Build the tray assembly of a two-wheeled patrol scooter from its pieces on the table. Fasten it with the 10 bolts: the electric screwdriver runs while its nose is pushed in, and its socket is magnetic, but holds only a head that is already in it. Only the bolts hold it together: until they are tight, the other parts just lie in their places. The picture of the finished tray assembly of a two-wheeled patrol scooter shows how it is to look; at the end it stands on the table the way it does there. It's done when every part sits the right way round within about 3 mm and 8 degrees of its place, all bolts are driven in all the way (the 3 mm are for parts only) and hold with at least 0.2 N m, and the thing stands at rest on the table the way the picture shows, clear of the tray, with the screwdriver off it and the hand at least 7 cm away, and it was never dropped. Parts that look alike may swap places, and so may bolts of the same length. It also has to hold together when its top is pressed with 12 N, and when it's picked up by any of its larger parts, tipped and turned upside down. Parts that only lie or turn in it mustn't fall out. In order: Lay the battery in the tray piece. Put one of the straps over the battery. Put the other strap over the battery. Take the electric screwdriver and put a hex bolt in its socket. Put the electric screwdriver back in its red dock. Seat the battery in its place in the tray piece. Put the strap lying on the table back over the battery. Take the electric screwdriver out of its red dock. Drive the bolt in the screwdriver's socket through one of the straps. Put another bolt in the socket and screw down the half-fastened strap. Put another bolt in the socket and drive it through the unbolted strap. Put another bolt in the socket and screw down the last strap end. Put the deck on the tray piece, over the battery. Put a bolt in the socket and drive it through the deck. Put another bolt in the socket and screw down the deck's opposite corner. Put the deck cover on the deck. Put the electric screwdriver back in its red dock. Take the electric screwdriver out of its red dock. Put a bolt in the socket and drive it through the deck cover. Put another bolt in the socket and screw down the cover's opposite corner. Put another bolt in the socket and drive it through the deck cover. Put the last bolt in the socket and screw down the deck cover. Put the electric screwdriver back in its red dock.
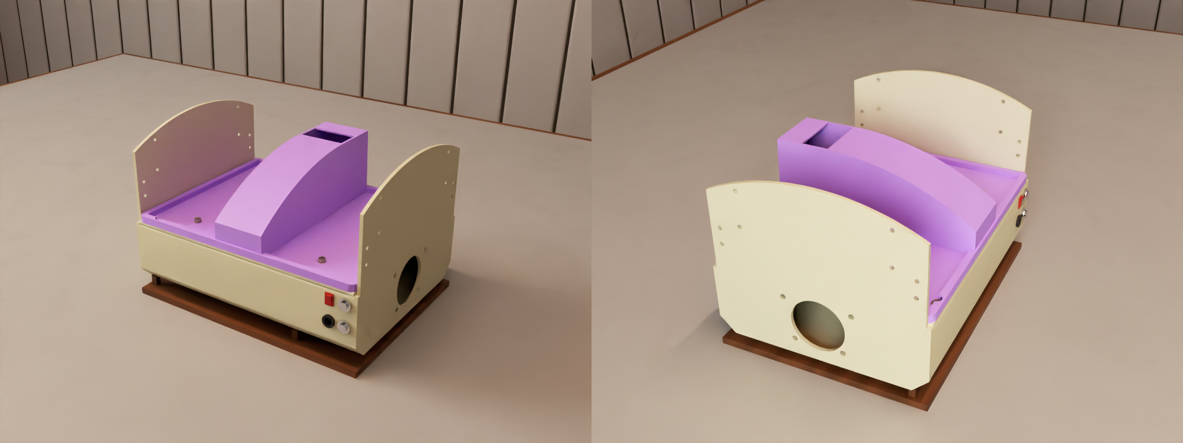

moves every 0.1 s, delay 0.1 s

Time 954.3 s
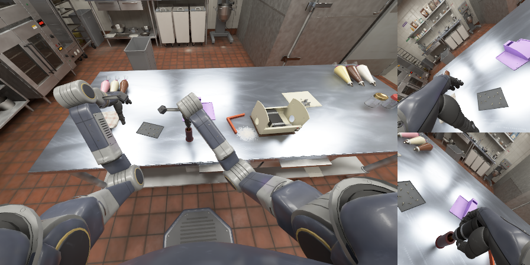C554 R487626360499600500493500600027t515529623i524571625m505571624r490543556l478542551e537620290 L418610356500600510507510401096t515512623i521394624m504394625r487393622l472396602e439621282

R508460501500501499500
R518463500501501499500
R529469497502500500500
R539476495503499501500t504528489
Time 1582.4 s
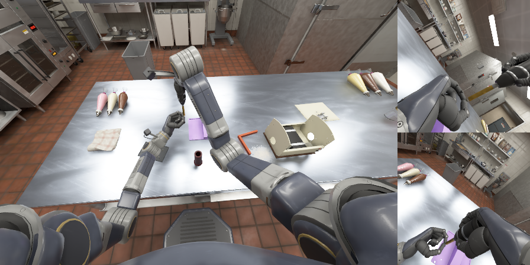C554 R481594363494600507483492598026t516528623i524568625m507571625r490543556l479542551e525605300 L483628366594476526527503404000t518461606i519449608m506455563r490457556l478458551e437634251

hold
L500497498
L501495499
L501494499
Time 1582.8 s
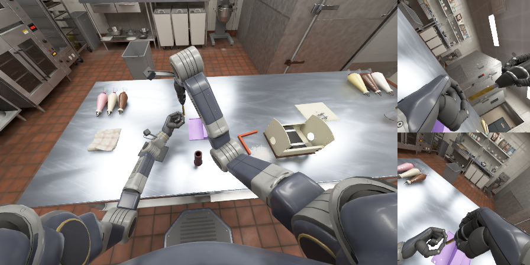C554 R481594363494600507483492598026t516528623i524568625m507571625r490543556l479542551e525605300 L483627366594476526528503404000t518461606i519449608m506455563r490457556l478458551e437634251

L501494499
L501494498
L501493498500500500500
Rt501530488 L500492498e495499501
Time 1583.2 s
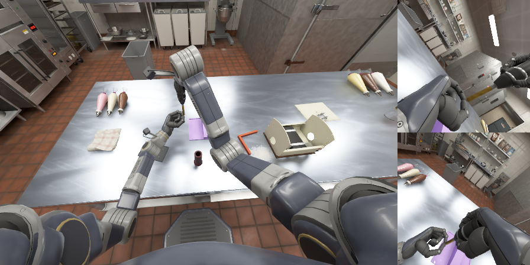C554 R481593363493600507483492598026t516528623i524567625m507571625r490543556l479542551e525605300 L483626366594477526527503404000t517461606i519449608m506455563r490457556l478458551e437634250

L500492499t503486492
L500492499
L501494499
Rt502530488 L501494499
